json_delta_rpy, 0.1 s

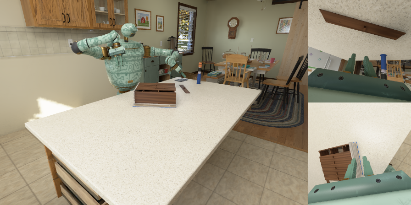R 512 -265 1056, 37 0 -93, -60 -77 -24, 20. L 533 400 892, 37 61 -71, -86 52 0, 25. Base. Camera 1722 -826 1240, -76 55 -35, 59 81 0

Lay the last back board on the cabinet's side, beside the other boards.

{"left": {"position": {"x": 0.0, "y": 0.0, "z": -6.0}}}
